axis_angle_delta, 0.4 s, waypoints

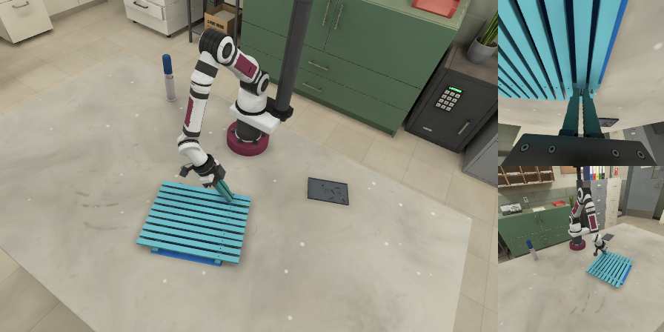R 296 115 43, -18 50 -85, -94 -34 0, 6. Camera 809 435 902, -59 -30 -75, -54 84 9

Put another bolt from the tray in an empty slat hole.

position: 0.1 0.0 -0.2; gripper: 0.0
